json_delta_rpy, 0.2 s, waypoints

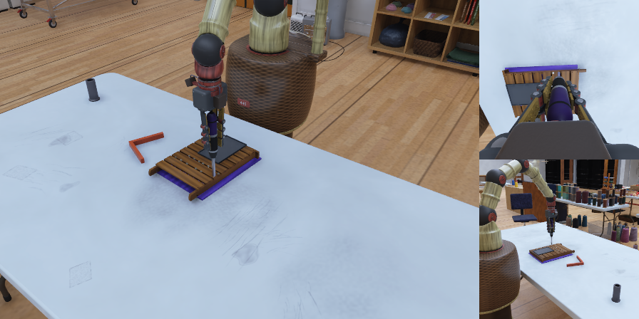R 644 211 172, 0 0 -100, 100 -7 0, 29. Base. Camera 1416 891 828, -65 -49 -58, -60 80 0

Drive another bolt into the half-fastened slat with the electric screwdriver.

{"arm": {"position": {"x": -1.5, "y": -0.2, "z": -5.2}, "rotation": {"roll": 0.1, "pitch": 0.0, "yaw": 0.0}, "grip": 0.00}}
